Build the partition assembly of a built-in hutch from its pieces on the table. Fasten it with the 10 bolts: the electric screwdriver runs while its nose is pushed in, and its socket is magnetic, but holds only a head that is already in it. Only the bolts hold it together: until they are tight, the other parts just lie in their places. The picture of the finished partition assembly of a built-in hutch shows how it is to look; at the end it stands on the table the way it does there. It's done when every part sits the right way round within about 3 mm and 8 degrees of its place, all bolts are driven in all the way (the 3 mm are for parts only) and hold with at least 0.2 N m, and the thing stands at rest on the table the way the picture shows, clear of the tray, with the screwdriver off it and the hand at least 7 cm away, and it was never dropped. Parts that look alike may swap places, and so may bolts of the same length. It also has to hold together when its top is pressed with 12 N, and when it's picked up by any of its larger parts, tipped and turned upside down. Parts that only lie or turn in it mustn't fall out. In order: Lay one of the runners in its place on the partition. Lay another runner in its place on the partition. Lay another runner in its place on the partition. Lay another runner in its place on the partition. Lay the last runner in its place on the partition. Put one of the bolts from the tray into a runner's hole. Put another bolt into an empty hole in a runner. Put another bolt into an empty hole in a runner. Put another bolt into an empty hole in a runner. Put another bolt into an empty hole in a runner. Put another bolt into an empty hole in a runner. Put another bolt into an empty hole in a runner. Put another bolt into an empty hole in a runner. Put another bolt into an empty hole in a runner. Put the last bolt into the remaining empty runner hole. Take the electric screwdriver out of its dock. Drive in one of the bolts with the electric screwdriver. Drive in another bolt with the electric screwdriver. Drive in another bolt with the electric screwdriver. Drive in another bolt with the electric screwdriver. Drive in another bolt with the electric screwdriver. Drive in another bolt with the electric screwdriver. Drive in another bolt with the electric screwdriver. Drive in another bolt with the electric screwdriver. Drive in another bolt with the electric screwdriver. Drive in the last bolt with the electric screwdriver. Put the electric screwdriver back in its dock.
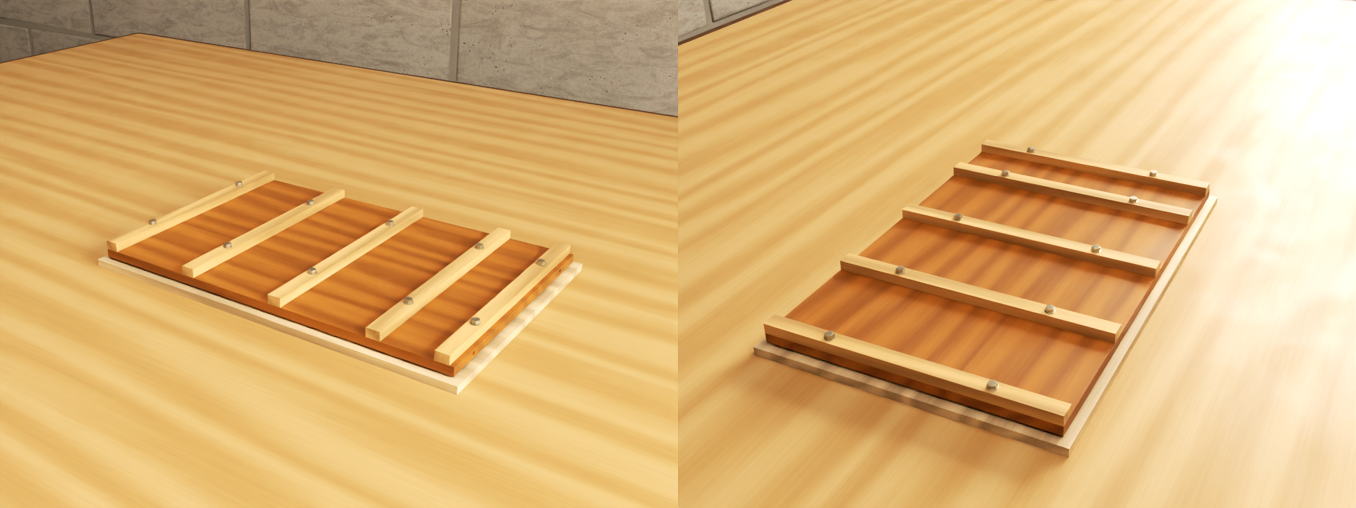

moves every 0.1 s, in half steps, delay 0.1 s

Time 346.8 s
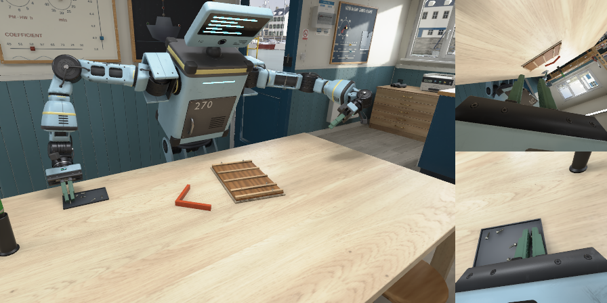C521 R360636466541561433415500448006e345530529 L623591572424557469487440421028e609549641

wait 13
R500496500
R502488501
R504474500
R510462499502500501500
R527456492505500503500
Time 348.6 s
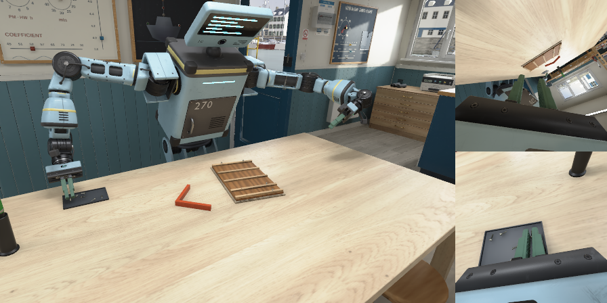C521 R361632466541562433415500448006e345527530 L623591572424557469487440421028e609549641

R550458484509500505500
R573470478513500505500e501476514
R580482477517500507500
R563492484513500505500
R541498491508500502500
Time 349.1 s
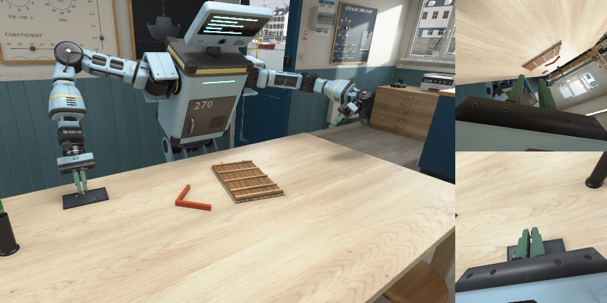C521 R375624462538570439414501448006e345520535 L624591573424557469487440421028e609549641

R531500494505500503500
R531500494505500503500
R531500496506500501500
R531500496506500501500
R547502493509500505500
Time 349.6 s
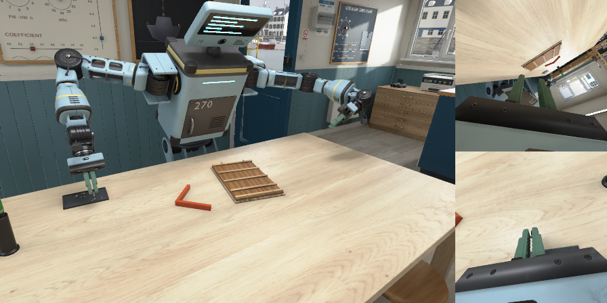C521 R385624460536575444414502448006e343527539 L623591572424557469487440421028e609549641

R572506489514500508500
R590504485519502508500
R597504489519502508500
R599502494518502509500
R598500499519500510500
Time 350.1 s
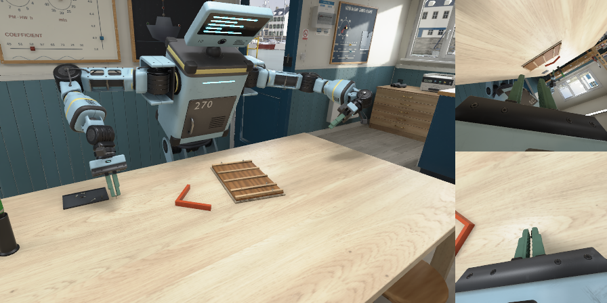C521 R405625458531583454414504450006e343540532 L624591572424557469487440421028e609549641

R598500500520500509500
R596500504520502509500
R594498507519502508500
R592498511519500508500
R592498515519500510500
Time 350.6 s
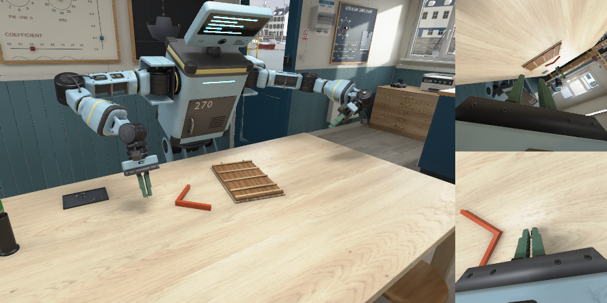C521 R434625458522593471413506452006e355545508 L623591572424557469487440421028e609549641

R592498520519502510500
R590498523519502508500e581504430
R586500526519500508500
R585498528518500509500
R587498533520502509500
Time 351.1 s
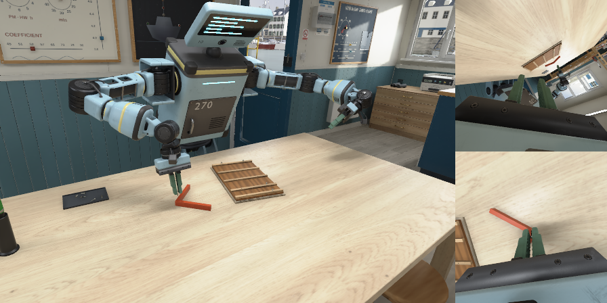C521 R459624465513598488412506454006e377547488 L623591572424557469487440421028e609550641

R587498536520502509500
R586500539518502509500
R585500544518500509500e598502471
R585498546519500508500
R584496547519502508500
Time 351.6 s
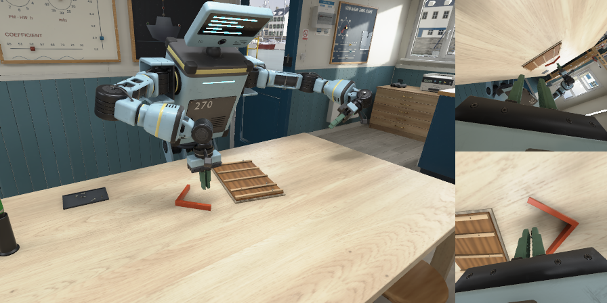C521 R480624474505600504410506456006e403549477 L623591572424557469487440421028e609549641

R579500552518502509500
R580500554518502509500
R580500559518502509500e596510504
R578498562518500509500
R579494565519500508500
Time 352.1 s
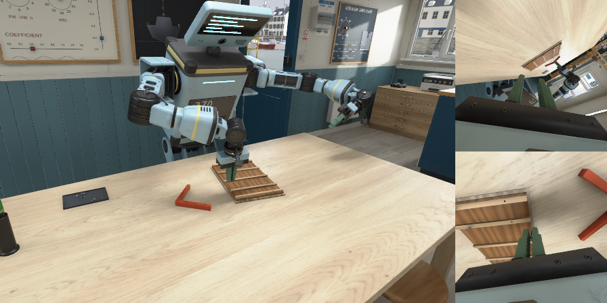C521 R502624489496598522409505459006e429552475 L623591572424557469487440421028e609549641

R578496567519502508500
R577498569518502509500
R575502572518500509500
R569506574518500509500
R559512564514502508500
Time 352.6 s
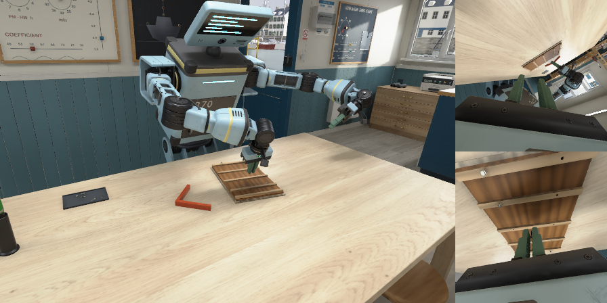C521 R525624510486591540408504460006e455557482 L624591572424557469487440421028e609549641

R542522545509502505500
R524526527506500501500
R510526510
R502522501
R500514500
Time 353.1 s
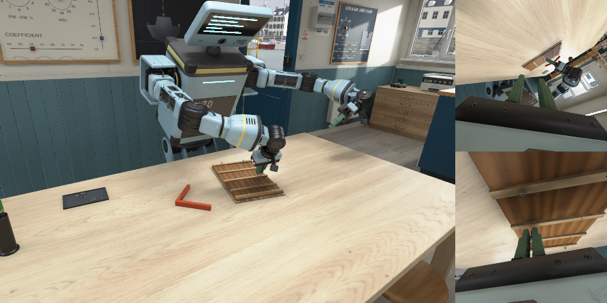C521 R533629519484587546408504461006e467563491 L624591572424557469487440421028e609549641

R500506500
hold
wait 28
R500504500
R500508500
R500508500
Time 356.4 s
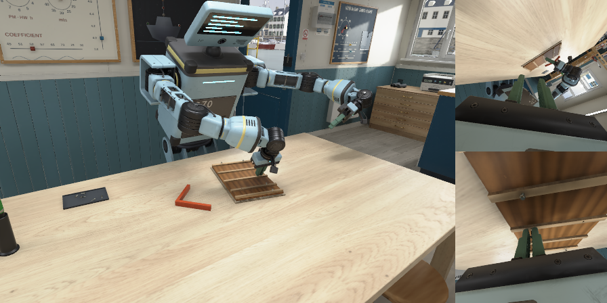C521 R533631519484587546408504461006e467564491 L623591572424557469487440421028e609549641

R500504500
R501502498
R501502498
hold
R502500501499502502500
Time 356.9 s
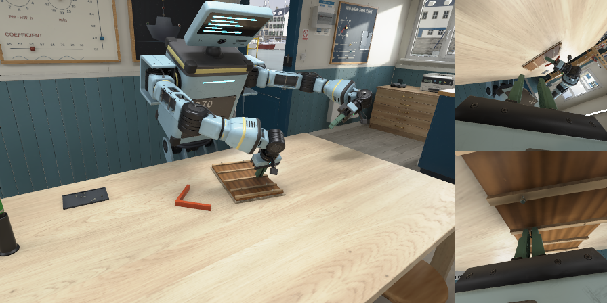C521 R533632519484587546408504461006e468565491 L623591572424557469487440421028e609549641

R501500503
R499500502500500500500
R497500501
R498500499
hold
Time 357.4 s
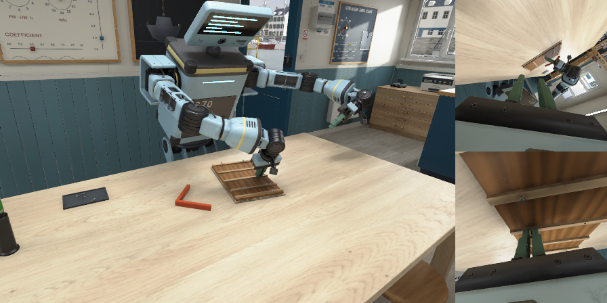C521 R533632519484587546408503461006e468565491 L624591572424557469487440421028e609549641

R499500497
hold
R501500498
R502500501
hold
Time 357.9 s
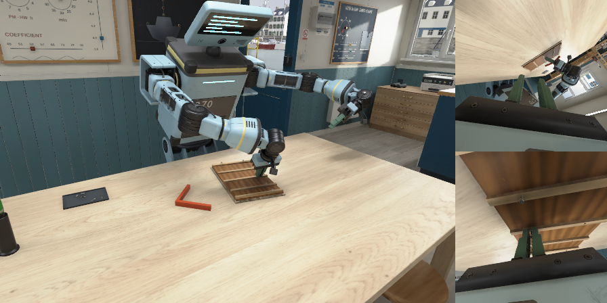C521 R533632519484587546408503461006e468565491 L624591573424557469487440421028e609549641

hold
R500502500
hold
R500504500
hold
